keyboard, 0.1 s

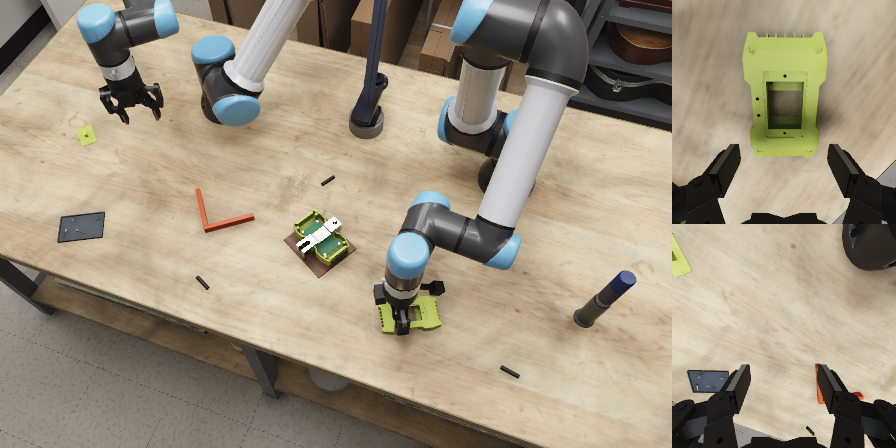R -496 1016 912, 1 100 -1, 99 -1 16, 68. L 124 1165 456, 0 100 0, 12 0 -99, 85. Camera 1221, -1 86 51, 100 1 0

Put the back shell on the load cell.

R> a14 f8 w18 q2
